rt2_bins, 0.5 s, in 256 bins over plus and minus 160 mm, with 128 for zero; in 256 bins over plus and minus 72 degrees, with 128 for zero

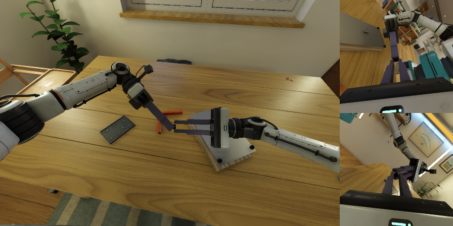R 421 -14 960, 0 100 0, 82 0 57, 18. L 420 12 960, -58 -71 -41, -58 0 82, 17. Base. Camera 147 3 1351, 65 2 -76, 4 -100 0

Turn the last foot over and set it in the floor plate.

0 128 128 128 128 128 128 229 128 128 128 128 128 128 225 128 128 128
